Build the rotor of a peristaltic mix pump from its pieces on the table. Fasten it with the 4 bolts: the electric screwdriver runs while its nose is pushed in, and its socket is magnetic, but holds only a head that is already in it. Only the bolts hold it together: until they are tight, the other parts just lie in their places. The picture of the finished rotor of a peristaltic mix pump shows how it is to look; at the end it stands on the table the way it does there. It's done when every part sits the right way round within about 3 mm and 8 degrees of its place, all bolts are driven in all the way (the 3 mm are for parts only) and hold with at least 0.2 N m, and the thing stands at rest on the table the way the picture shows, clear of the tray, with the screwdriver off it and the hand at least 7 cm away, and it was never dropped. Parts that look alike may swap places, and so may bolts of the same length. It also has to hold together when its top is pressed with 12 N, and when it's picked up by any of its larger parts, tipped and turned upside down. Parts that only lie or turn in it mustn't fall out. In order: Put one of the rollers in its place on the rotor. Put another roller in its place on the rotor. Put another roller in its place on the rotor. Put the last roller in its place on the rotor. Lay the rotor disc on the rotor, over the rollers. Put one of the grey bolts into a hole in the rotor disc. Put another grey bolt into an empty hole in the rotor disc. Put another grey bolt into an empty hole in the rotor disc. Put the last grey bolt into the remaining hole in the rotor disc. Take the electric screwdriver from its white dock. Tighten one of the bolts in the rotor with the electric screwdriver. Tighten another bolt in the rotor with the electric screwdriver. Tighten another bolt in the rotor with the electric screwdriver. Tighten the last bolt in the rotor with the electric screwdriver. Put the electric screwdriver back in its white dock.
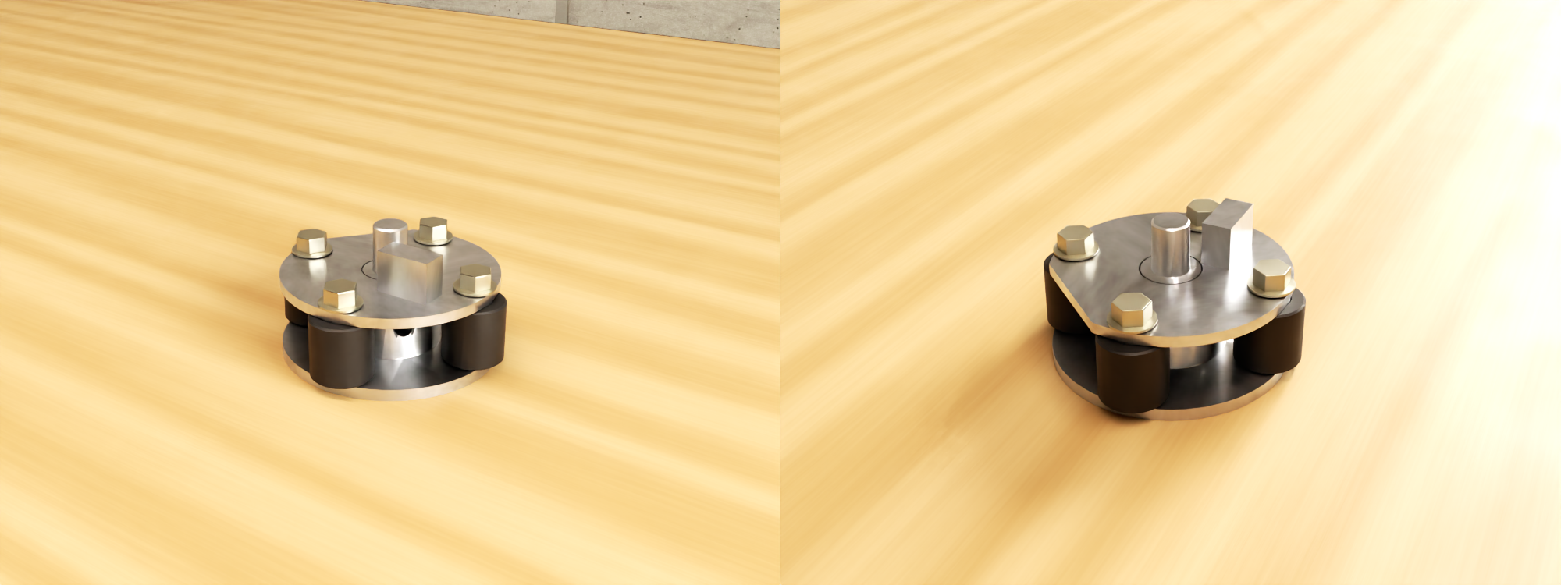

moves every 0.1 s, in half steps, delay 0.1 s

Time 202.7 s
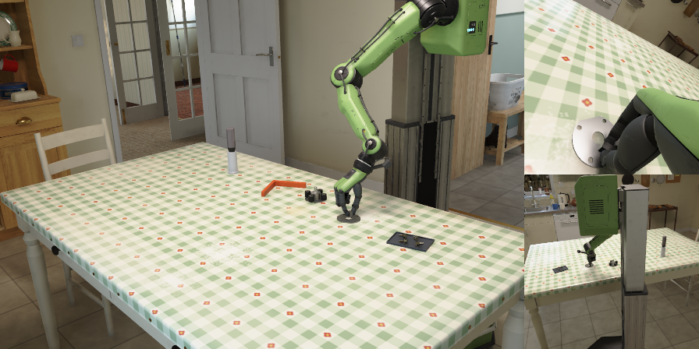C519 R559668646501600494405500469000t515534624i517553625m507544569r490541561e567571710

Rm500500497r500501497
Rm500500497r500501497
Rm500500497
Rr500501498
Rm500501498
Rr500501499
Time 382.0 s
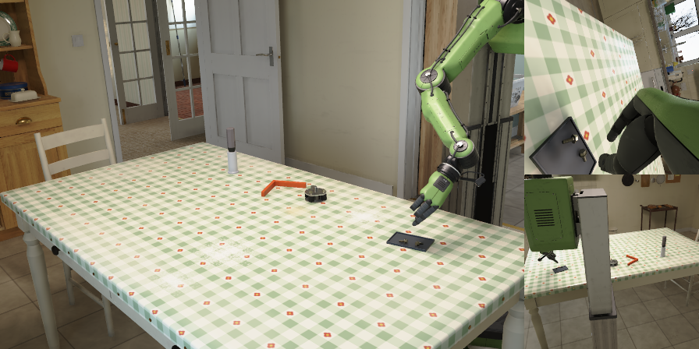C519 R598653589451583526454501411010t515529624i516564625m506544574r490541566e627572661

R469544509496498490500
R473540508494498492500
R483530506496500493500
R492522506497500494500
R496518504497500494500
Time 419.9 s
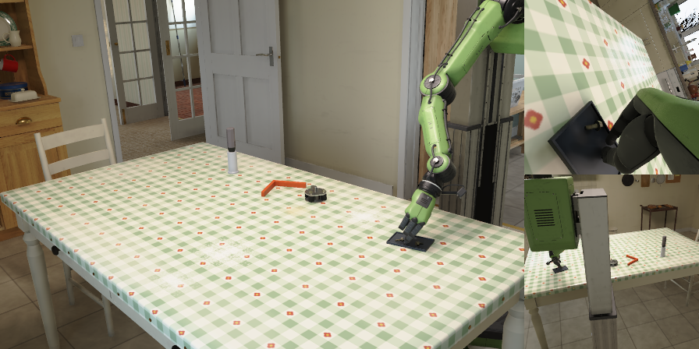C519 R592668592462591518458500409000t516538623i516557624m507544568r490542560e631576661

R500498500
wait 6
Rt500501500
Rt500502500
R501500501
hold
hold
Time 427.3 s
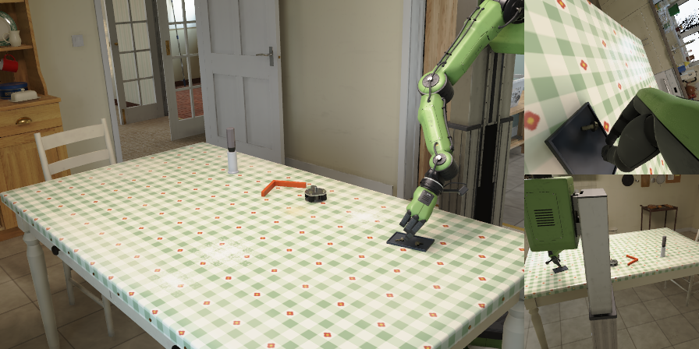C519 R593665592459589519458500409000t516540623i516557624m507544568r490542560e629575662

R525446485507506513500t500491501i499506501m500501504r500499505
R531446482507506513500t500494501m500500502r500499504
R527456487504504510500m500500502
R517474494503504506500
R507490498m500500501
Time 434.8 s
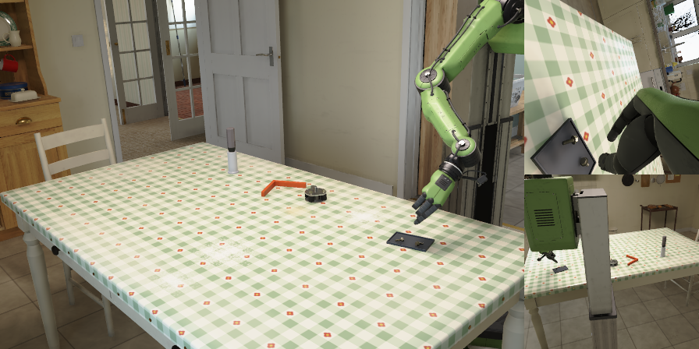C519 R599651589451583526454500411009t515529624i515564625m506544574r490540566e626572661

R486514509498484496500
R479522513497478494500
R478526515497474492500
R476526516496474490500
R478524515497476489500
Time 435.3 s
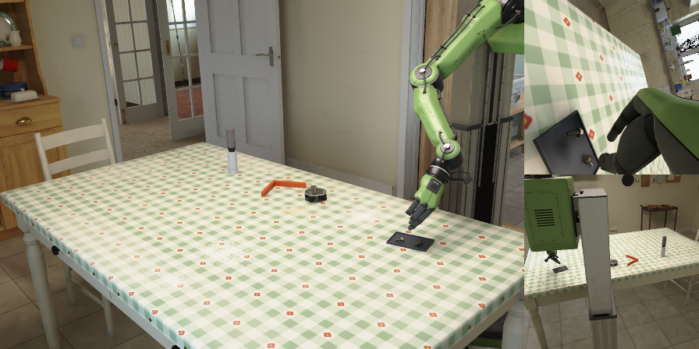C519 R594657591451586516470501404009t515529624i515564625m506544574r490540566e623570665

R478524515497476489500
R480524512498478490500
R486522509498484493500
R492520506498492496500
R497520503500496497500
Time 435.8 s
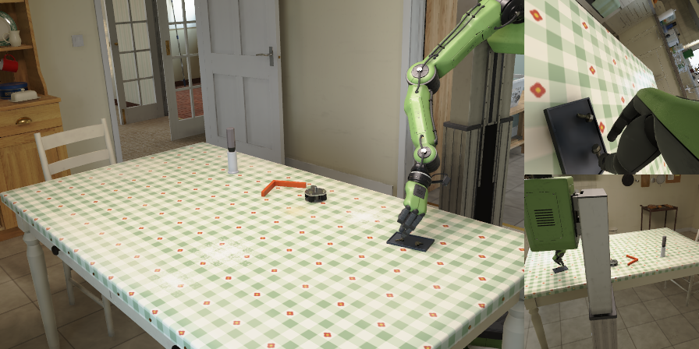C519 R590663594456590505489500401009t515529624i515564625m506544574r490540566e621569668

R500520500
R500518500
R500514500499500499500
hold
hold
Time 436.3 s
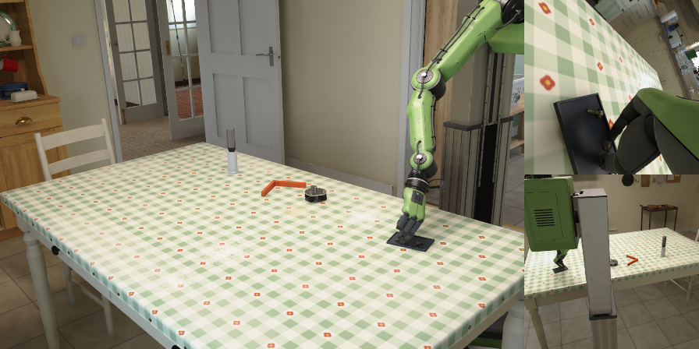C519 R589668594458591505490500401009t514529624i515564625m506544574r490540566e625573667

R500502500
hold
Rt501500500
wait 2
R500500500i499501501
hold
R500498500
hold
R500500500
Ri500499499
hold
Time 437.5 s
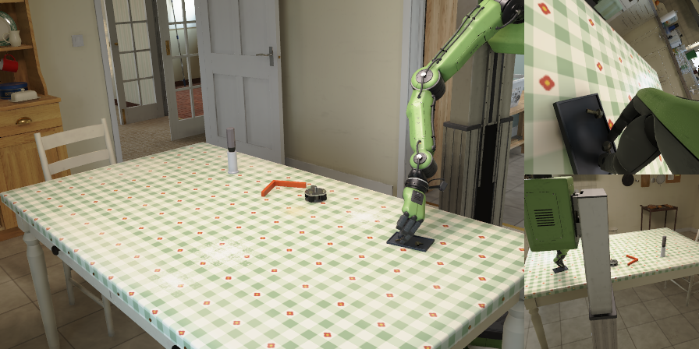C519 R589668594458591505490500401009t515529624i515564625m506544574r490540566e625572667

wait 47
R500498503500502500500
R502498507
R502496507500500497500
R500494508
R502494507
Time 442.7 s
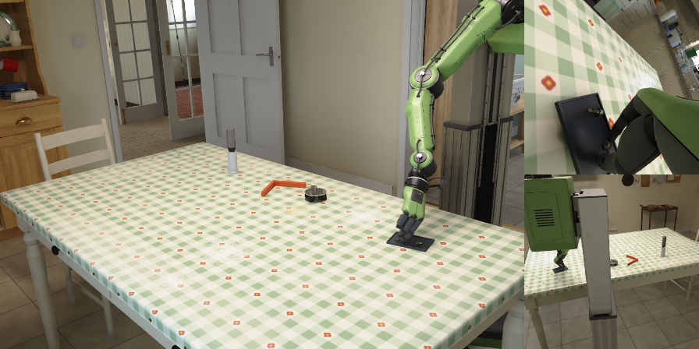C519 R590667596459591505489500401009t515529624i515564625m506544574r490540566e624572668

R503496506
R501498501
R503500497
R503504494
R503506494
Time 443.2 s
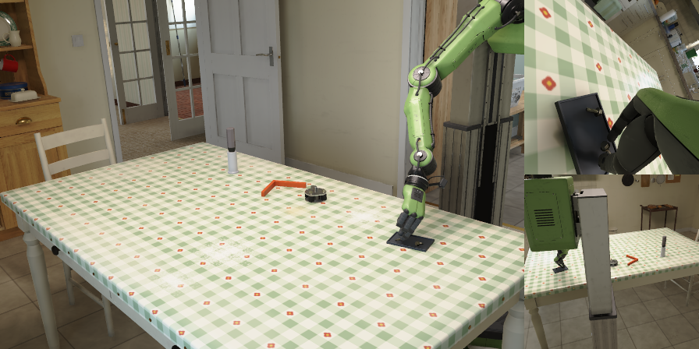C519 R590667596459591505489500401009t515529624i515564625m506544574r490540566e622571669

R501504496
R500502497
hold
hold
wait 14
R500500500501504501500
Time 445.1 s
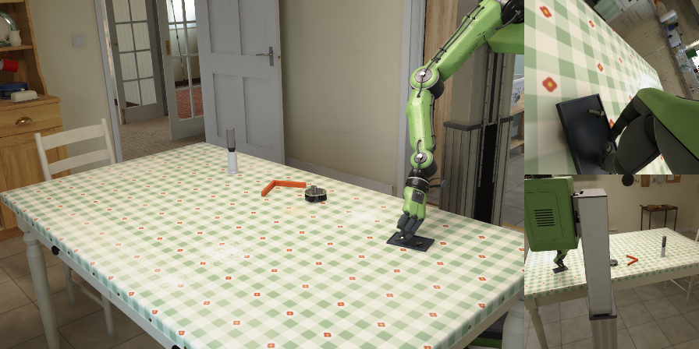C519 R590668595459591505489500401009t515529624i515564625m506544574r490540566e624572668

R499500499501512501500
R497500497500520500500
R497500497500524503500
R497500497500520503500
R500500497
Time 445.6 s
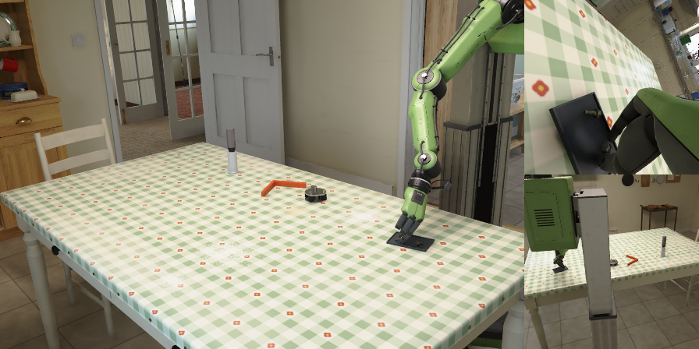C519 R590668595459590511475500403009t515529624i515564625m506544574r490540566e626574665

R500500497
R500500497
R501498496501500501500
R500498494
R501500496
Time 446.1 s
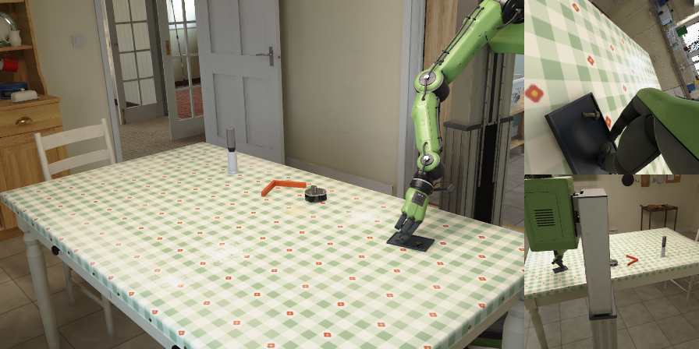C519 R589668594458590513472501404009t515529624i515564625m506544574r490540566e627574664

hold
R501498501
R503498503
R503498503499500499500
hold
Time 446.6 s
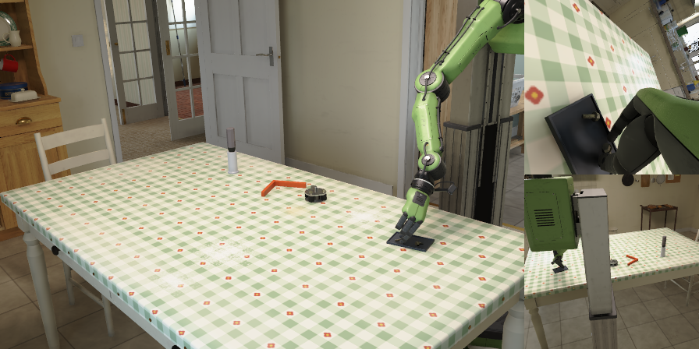C519 R590668594458590513472501404009t515529624i515563625m506544574r490540566e627574665

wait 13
R500500500
hold
hold
R500500500500498500500
R500500503500492500500
R497500506500484500500
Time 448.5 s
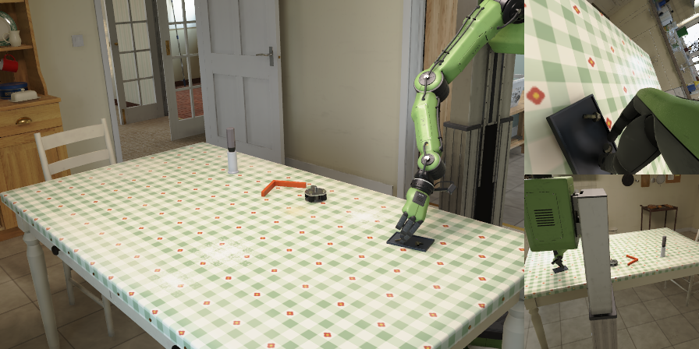C519 R590668594459590511475500403009t515529624i515563625m506544574r490540566e626574665

R497500506500480500500
R497500506499478499500
R500500506499478499500
R500498506500480500500
R502496507499488499500
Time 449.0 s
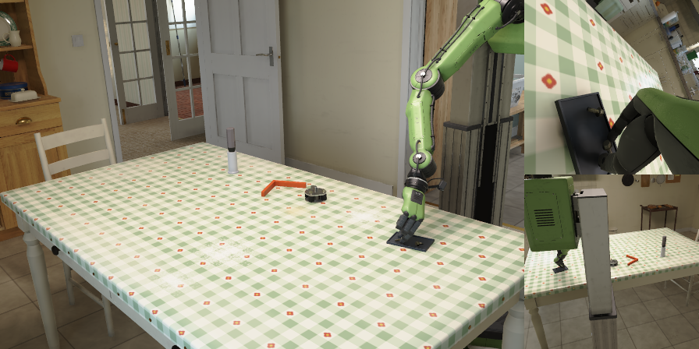C519 R589668595458591503494501400009t515529624i515563625m506544574r490540566e624572668

R502494507500496497500
R502494507
hold
hold
R501500499
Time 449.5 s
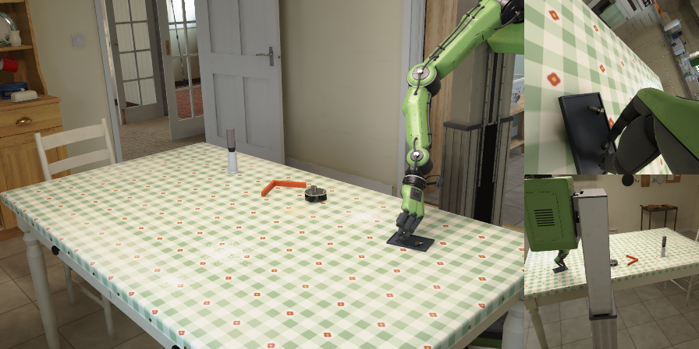C519 R590667596459591502496501400009t515529624i515563625m506544574r490540566e622570669

R504502496
R503506494
R501506496
hold
hold
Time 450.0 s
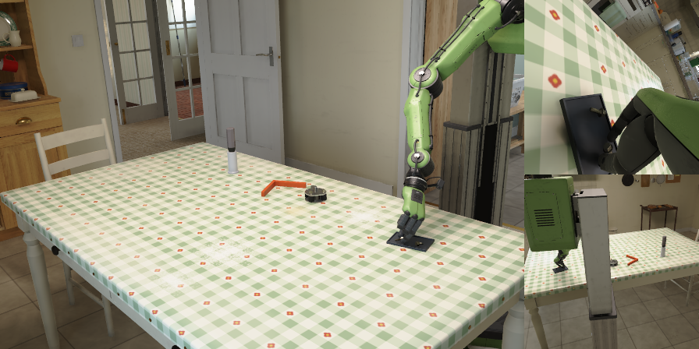C519 R590668596459591502496500400009t515529624i515563625m506544574r490540566e623571668

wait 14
Rt500503500i500498500
Rt500505500i501497500
Ri501496500
Rt499504500i500496500
Rt500504500
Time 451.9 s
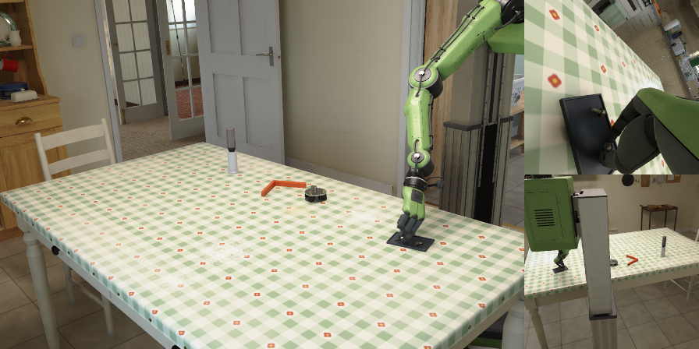C519 R590668595459591502496500400003t515534624i516560625m506544574r490540566e623571668

Rt500505500i500496500
Rt501503499i501497499r500501499
Rt501503498i501496498m500500497r500500497
Rt500506498i501494498
Rm500500497r500500497
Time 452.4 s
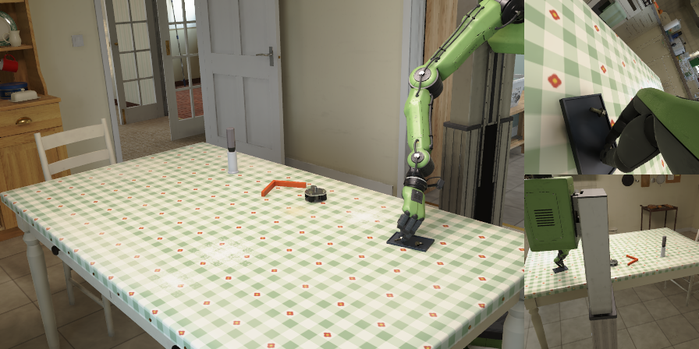C519 R590668595459591502496500400000t515536624i516558625m506544572r490540564e623571668

R501500499500500500500m500500497r500500497
R501498499m500500497
R500494500t501505499m500500497r500501498
R500490500
R501488501
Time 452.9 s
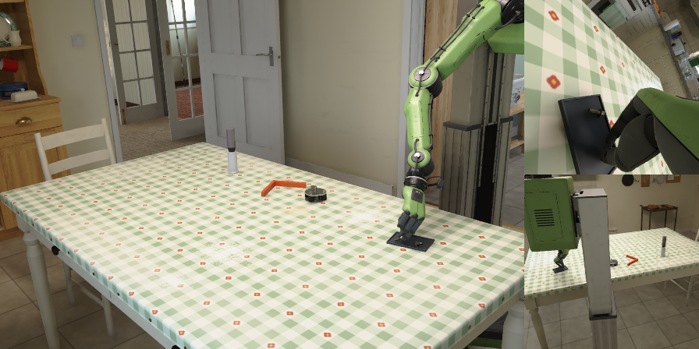C519 R590667595459591502496500400000t515536624i516558625m506544568r490541560e623571668

hold
Rt501506498
hold
hold
hold
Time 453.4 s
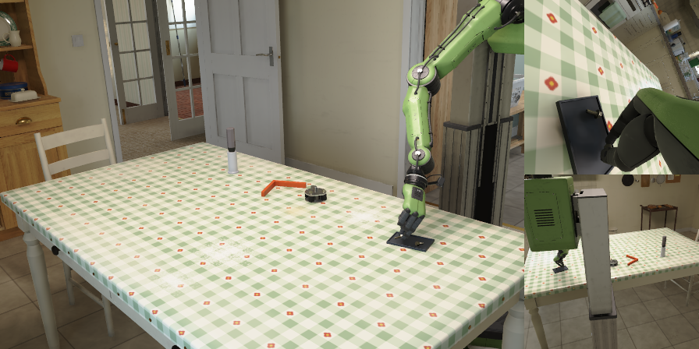C519 R590666595459591502496500400000t515537624i516558625m506544567r490541560e621570669

hold
R500498500
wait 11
Rt501505499
hold
hold
hold
hold
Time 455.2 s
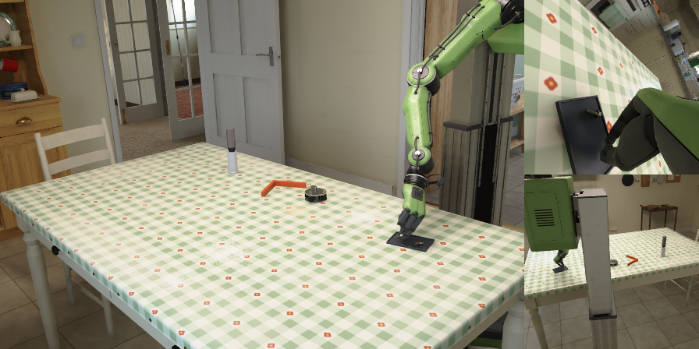C519 R590666595459591502496500400000t515536625i516558625m506544567r490541560e621569669

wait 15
R501492499
R503478497499502501500
R512466484497506500500
R526460467491508495500t501506498
R541460451487514490500
R555464442483520486500
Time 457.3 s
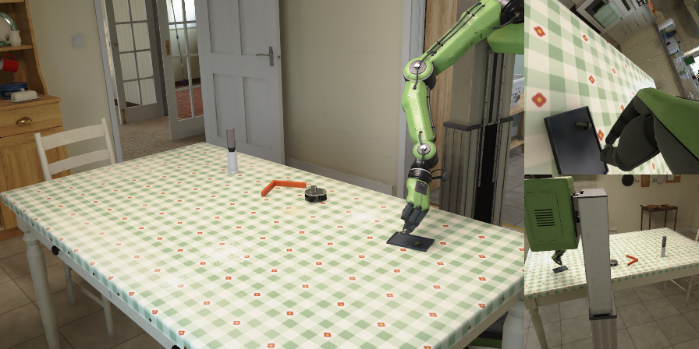C519 R593659592460592500492497400000t515536625i516558625m506544567r490541560e618565669

R566474442483524483500
R571486449484524479500
R571492454485524478500
R571490457485524478500
R571486460485524478500
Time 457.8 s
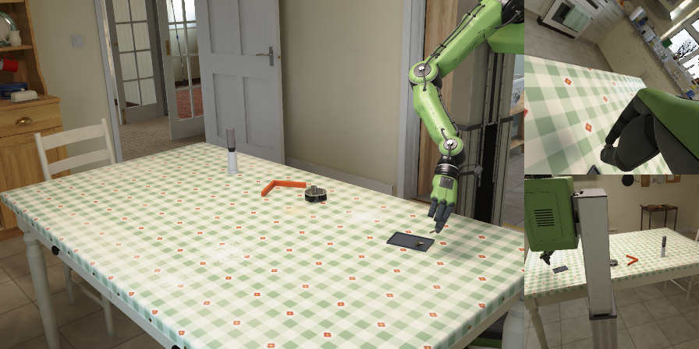C519 R611654577475597493470486406000t515537624i516558625m506544567r490541560e622569664

R568486466487524476500
R557488472490520482500
R541492481493514487500
R522494488496508493500
R510498496498504496500
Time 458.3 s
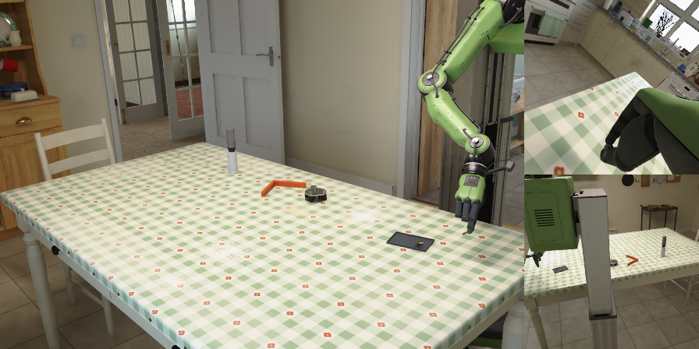C519 R628651568491599487449484415000t515537624i516558625m506544567r490541560e629574661

hold
hold
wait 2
B500500498
R493500504 B500500493
R482500510500502500500 B500500484
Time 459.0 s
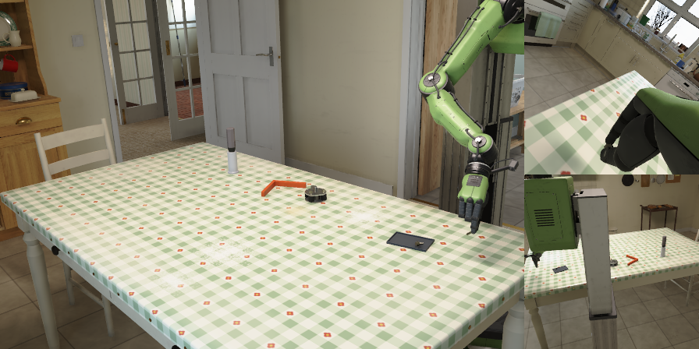C519 R629650568493599486448484416000t515537624i516558625m506544567r490541560e629575661

R471500519500506500500 B500500475
R462500525500508500500 B500500467
R460500528500508500500 B500500458
R463500528500508500500 B500500451
R467500529500508500500 B500500444
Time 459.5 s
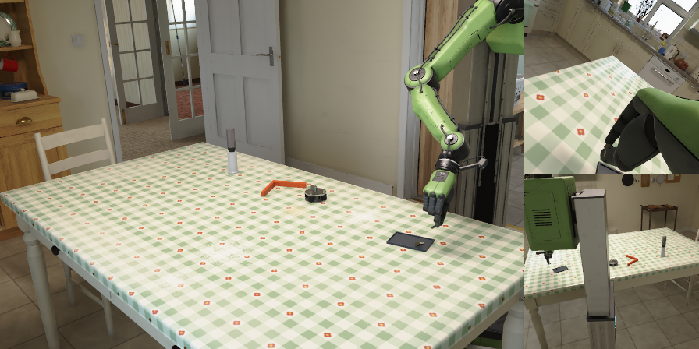C519 R606651583490599487436484425000t515537624i516558625m506544567r490541560e619571672

R471498528500506500500 B500500439
R475498526500506500500 B500500433
R477498525500506500500 B500500427
R481500523500504500500 B500500424
R486500523500504500500t500505499 B500500421
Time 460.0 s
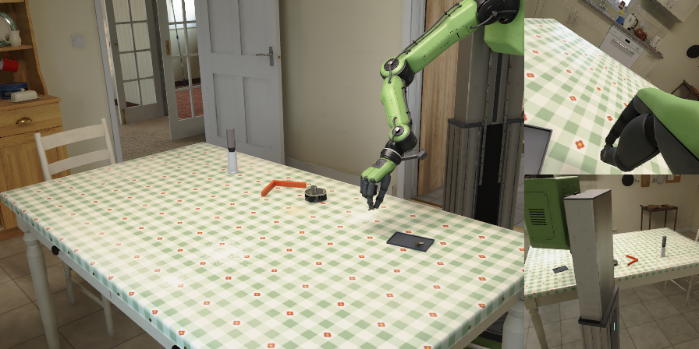C519 R570651621486599490416483448000t515537624i516558625m506544567r490541560e606566700

R491498519 B500500419
R493498516500504500500 B500500417
R496498510 B500500418
B500500419
R500498497 B500500420
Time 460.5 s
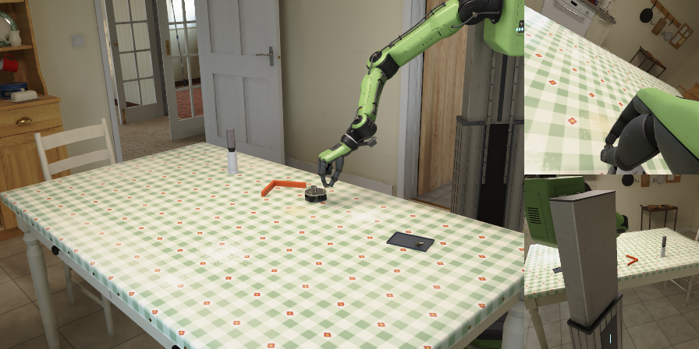C519 R544651674484599495404483478000t515537625i516558625m506544567r490541560e603564735

R501498493501498501500t501505498 B500500422
R501500490 B500500426
R502500483500498500500 B500500431
R502498477500496500500 B500500437
R499498472500496500500 B500500443
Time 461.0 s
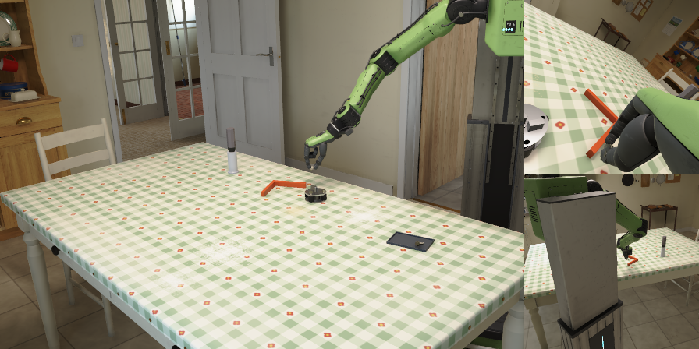C519 R537651722483599500402483505000t515537624i516558625m506544567r490541560e612565765

R498498468500496500500 B500500449
R498498465500494500500 B499500457
R496500460500492500500 B499500465
R495498456500492500500 B500500473
R496498455500494500500 B501500481
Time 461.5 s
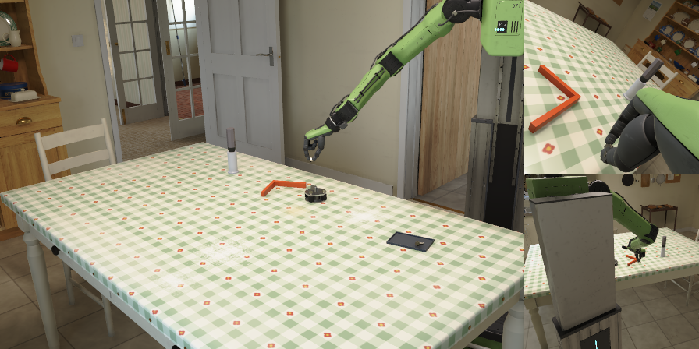C519 R539651746483599502403483518000t515537624i516558625m506544567r490541560e622570779

R495500453500494500500 B500500490
R493500452500492500500
R496498458500492500500
R496498472
R500500483500498500500
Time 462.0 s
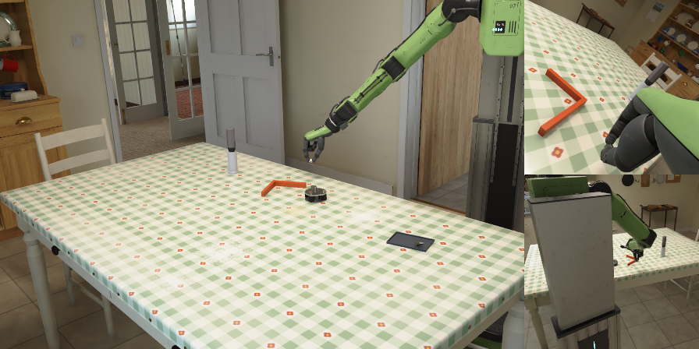C519 R538650739484599501402484515000t515537624i516558625m506544567r490541560e623574776

R500500492
hold
hold
hold
hold
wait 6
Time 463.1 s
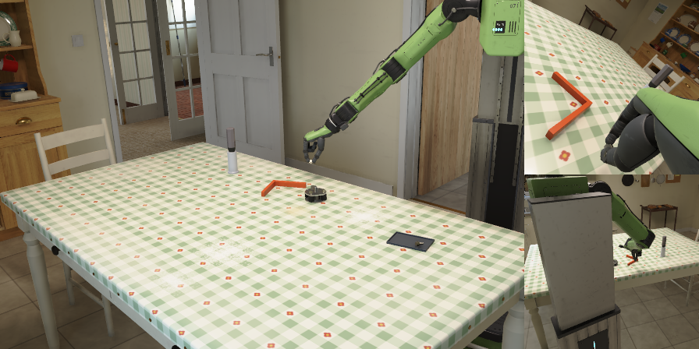C519 R538650737484599501402484514000t515537624i516558625m506544567r490541560e623575774

hold
Rt501505499
R501500490497500500500
R499502475492502500500
R500504453483504500500
R500504434477506501500
R502504422473508499500
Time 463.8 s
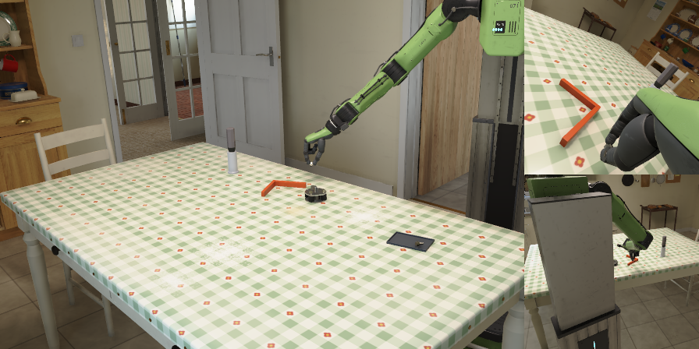C519 R538651730484598493403485517000t515537624i516558625m506544567r490541560e623577772

R504502415470508499500
R506500415472506498500
R506500415472506498500
R506502418472508498500
R507504423473508496500
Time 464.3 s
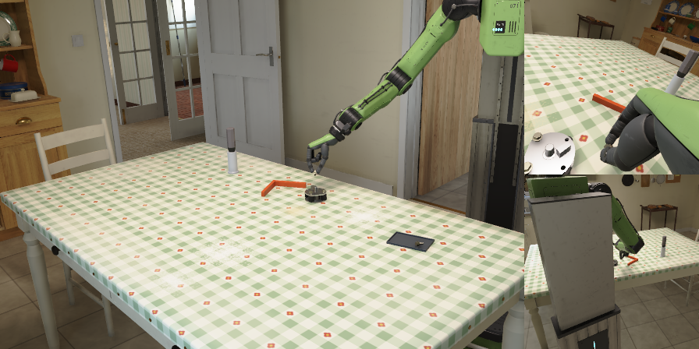C519 R539651706484593468404493527000t515537624i516558625m506544567r490541560e625584760

R507504438480506498500
R506504456486504498500
R505504477
hold
R501500499
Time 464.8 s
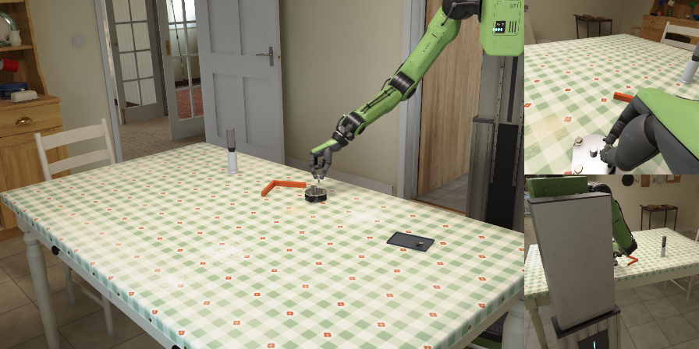C519 R541652693485589456405499532000t515537624i516558625m506544567r490541560e626587751

R501500499500500500500
hold
R500500500
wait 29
R501502499
R503508497501498499500
R504516496503496500500
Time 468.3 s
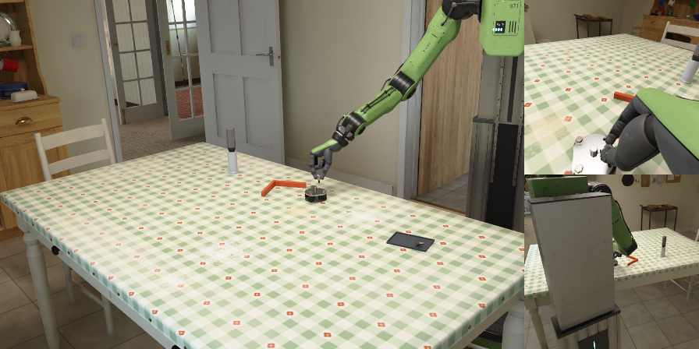C519 R541653693485589456405499531000t515537624i516558625m506544567r490541560e626587751

R503520497503496500500
R501520499500496500500
R500512500500498500500
R500504500
hold
